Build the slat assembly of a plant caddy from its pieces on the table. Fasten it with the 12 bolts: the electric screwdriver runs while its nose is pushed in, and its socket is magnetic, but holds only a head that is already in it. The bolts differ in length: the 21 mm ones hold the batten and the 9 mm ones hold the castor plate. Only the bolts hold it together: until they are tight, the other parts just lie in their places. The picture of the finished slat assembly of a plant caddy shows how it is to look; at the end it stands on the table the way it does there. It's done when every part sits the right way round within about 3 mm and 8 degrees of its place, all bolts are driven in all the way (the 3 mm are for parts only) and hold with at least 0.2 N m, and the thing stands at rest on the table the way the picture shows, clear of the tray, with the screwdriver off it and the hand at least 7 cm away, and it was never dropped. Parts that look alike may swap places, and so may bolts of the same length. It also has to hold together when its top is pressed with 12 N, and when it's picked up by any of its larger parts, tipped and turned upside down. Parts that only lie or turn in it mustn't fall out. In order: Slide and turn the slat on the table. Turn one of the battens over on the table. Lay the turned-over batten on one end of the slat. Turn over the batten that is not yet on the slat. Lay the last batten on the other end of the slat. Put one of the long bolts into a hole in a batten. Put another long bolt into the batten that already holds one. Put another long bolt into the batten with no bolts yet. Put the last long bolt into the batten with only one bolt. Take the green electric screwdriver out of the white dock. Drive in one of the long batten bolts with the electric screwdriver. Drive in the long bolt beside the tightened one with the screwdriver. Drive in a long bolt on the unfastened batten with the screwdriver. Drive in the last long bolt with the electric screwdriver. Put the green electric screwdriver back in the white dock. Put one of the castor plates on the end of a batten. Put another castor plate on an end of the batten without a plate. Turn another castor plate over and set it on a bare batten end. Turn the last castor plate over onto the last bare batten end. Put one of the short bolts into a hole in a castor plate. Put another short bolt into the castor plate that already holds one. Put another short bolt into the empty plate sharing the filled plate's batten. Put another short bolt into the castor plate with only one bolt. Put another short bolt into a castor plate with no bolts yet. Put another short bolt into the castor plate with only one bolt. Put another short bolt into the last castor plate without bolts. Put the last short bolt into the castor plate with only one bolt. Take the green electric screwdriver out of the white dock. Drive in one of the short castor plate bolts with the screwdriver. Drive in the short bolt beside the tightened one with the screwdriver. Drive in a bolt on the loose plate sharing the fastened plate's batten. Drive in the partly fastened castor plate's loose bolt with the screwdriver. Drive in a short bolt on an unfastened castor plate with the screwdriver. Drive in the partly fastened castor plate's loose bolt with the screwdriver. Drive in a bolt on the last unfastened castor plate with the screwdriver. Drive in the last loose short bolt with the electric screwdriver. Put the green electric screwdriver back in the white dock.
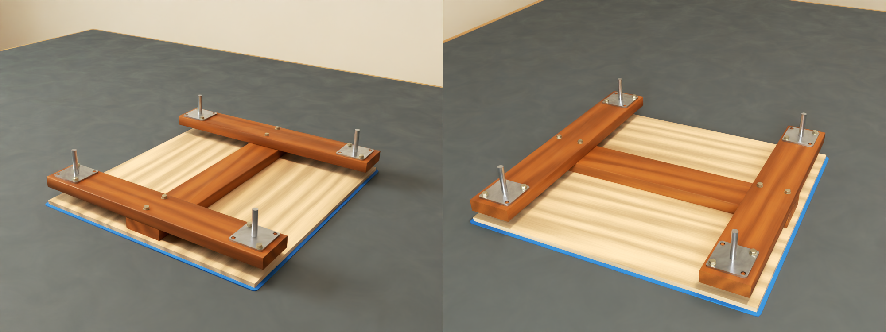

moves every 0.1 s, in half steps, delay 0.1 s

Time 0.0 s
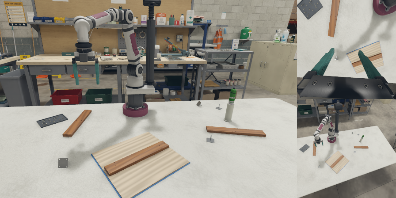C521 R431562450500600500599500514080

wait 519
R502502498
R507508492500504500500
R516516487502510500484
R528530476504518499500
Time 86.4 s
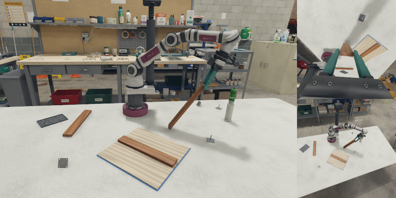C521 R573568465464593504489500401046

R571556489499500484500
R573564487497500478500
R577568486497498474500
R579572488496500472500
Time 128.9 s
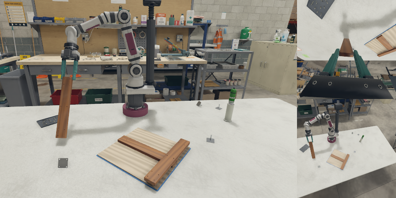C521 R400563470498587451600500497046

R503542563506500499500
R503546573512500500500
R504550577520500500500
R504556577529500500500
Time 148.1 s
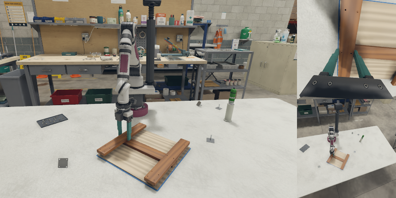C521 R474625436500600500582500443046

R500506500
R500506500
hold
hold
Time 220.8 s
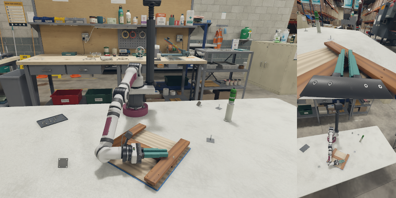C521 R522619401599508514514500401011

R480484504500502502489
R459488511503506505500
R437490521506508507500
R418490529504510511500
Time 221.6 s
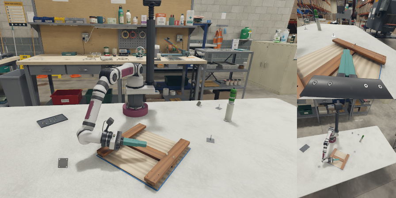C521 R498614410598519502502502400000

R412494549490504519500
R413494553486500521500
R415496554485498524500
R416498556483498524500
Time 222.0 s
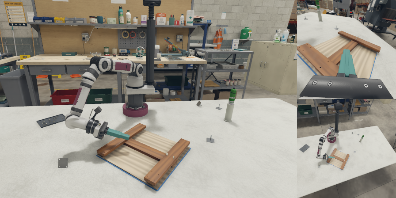C521 R479613420595532495497493400000

R416498558481496526500
R418500556481492528500
R419502554482488530500
R423502553482486530500
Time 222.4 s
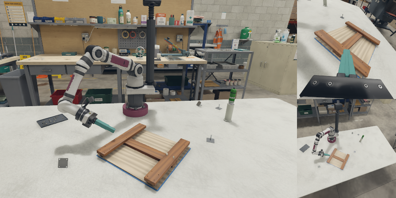C521 R461612432587548490501479402000

R429502550482486530500
R430504545484486532500
R429504541484484532500
R428506537486482531500
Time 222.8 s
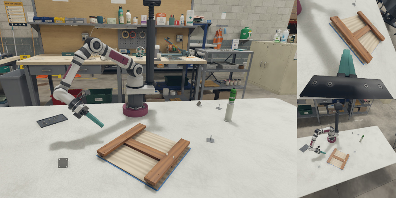C521 R445613443575565490515468407000

R430506535488480531500
R427508534488480531500
R423510534488480531500
R419510533490480531500
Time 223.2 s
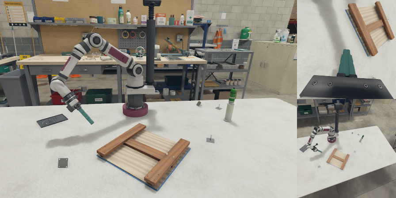C521 R428614452558581491537464415000

R415512534492480530500
R412512537492478532500
R408512540494478532500
R405512542496478531500
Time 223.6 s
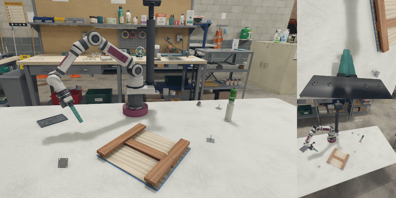C521 R412616459543590492555467423000

R403514545496478531500
R402512549498480531500
R404512557500480531500
R404510561502480528500
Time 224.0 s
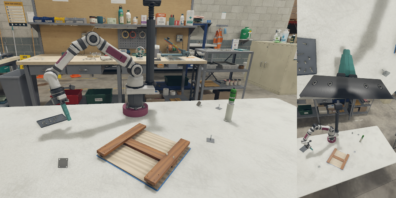C521 R392619469523597495572479434000

R411510562503482526500
R419512560505484523500
R433518553506488519500
R458522533505492513500
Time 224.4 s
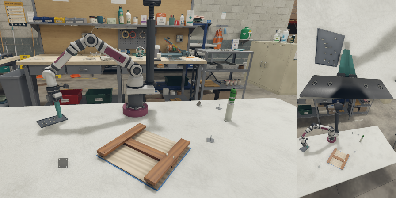C521 R373621482506600498583494444000

R479526517
R491528506
R496526501
R498520500500500502500
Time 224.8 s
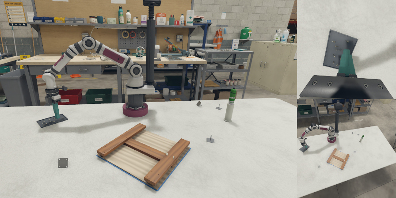C521 R367627487501600500585499447000

R496510501
R492504502
R491502504
R491502506
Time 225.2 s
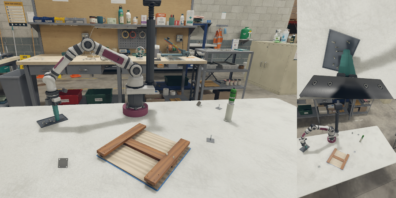C521 R366630487500600500585500447000

R489500504
R489500504
R491500506
R493500504
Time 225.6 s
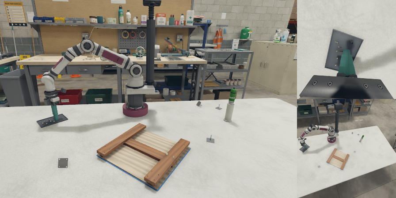C521 R364630488500600500585500447000

R496500503
hold
hold
hold
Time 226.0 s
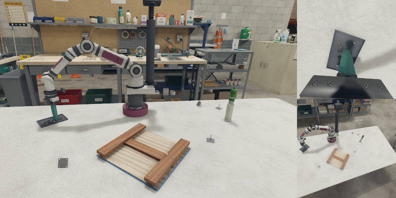C521 R363630489500600500585500447000

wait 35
R500498500
R500496500
R502492500
R502488498500496500500
R502486498500490500500
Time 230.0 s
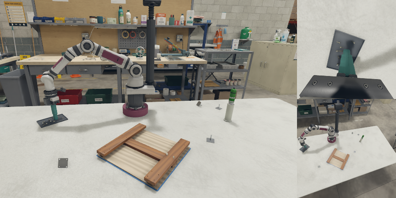C521 R363629489500600500585500447000

R500488500500486498514
R498490502500478498510
R498492502497470496500
R496494503497466496500
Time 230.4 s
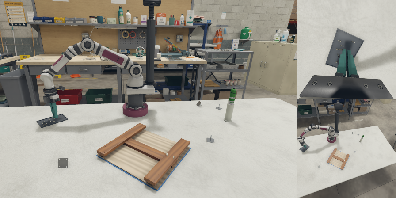C521 R363626489501600500590499457011

R495496503497464496500
R495496503498464498500
R496494503498464498500
R496494503497464496500
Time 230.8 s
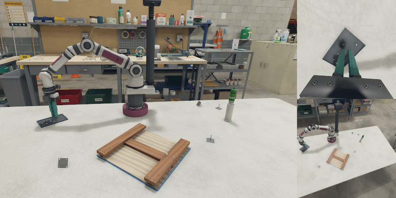C521 R363625489503600498598496482010

R496494503497464496500
R494494501498464498500
R495496503496464499500
R495496503495464497500
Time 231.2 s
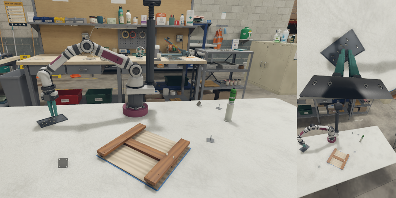C521 R362624490506600498599494510010

R495494503495464497500
R495494503496464499500
R495494503496464499500
R495494503494464499500
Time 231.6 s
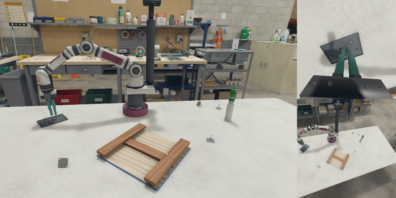C521 R360623491509600496591494540010

R495496503494466499500
R495498503494466499500
R495498503494464499500
R495496503494464499500
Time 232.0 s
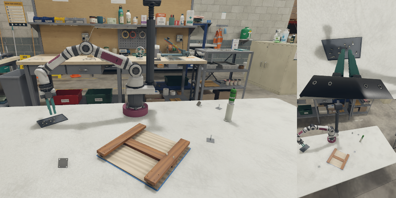C521 R359622491510599494579495561010

R496496503494466499500
R496500501494470499500
R496508501494474501500
R498514500496482501500
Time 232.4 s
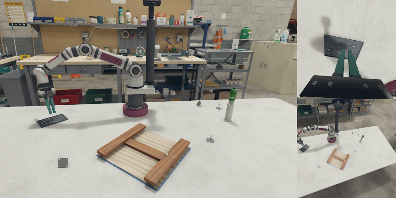C521 R358621492513599493561498579010

R500518502498488500500
R500518502
R500514500
R500508498
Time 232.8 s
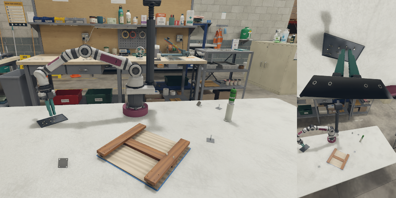C521 R358625492513599492553500585010

hold
R500500500
hold
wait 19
R498502500
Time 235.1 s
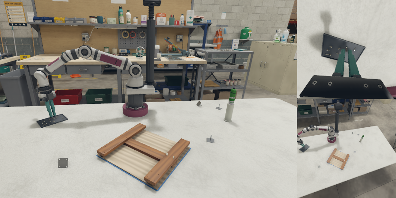C521 R358626492513599492553500585010

R493506504
R489508506
R489512508
R491514506
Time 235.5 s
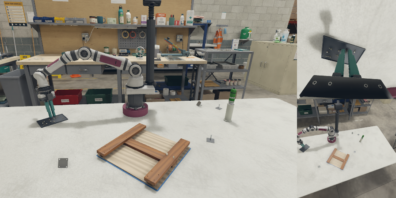C521 R356627493513599492553500585010

R495514503
R498510502
R500508500
R500506500
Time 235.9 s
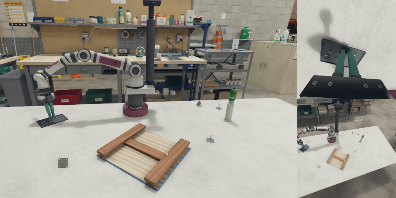C521 R356630494513599492553500585010

hold
R500504500500500500490
hold
hold
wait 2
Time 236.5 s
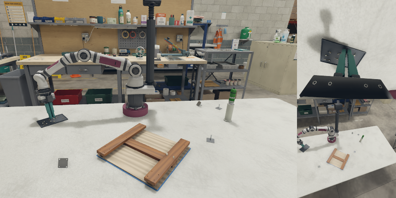C521 R355630494513599492553500585006

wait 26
R500500500
R500496500
R502488498
R507482494502498498500
R519482484505498495500
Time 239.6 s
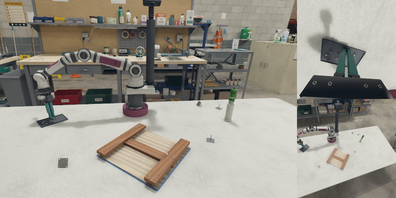C521 R356629493513599492553500585006

R535482472509498492500
R556486464514496487500
R573492456517494484500
R584494454521492485500
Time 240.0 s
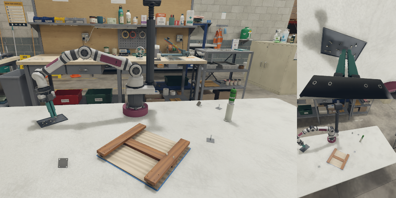C521 R365625487520598501550489586006

R589490457525492484500
R591490458528492486500
R592490460530490488500
R592490462531488491500
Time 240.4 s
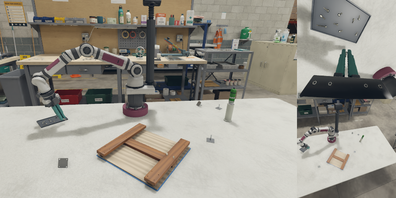C521 R382623478527595518544472585006

R590492463534488495500
R587492467535488499500
R582492473533488503500
R575492476532486508500
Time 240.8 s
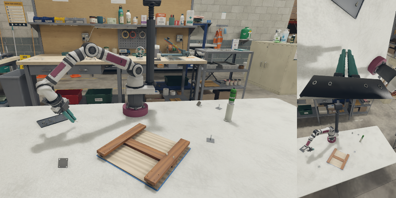C521 R401621471527586543536450579006

R571492477531484510500
R566492476529484512500
R563492477528484517500
R558492476524484519500
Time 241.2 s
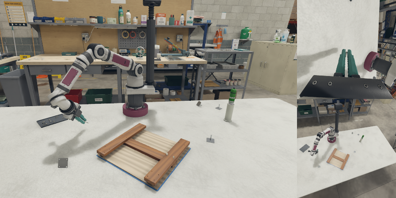C521 R417620465514576564532436570006

R554492476521484522500
R548490476517484525500
R545490472514484526500
R542490467512484528500
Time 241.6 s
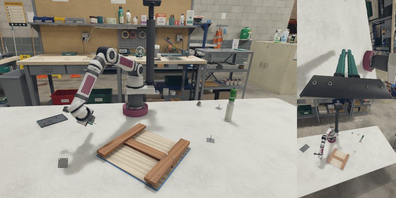C521 R428618460492565576535430563006

R541492463509484531500
R539494463502484530500
R538494466500484531500
R540492465496486531500
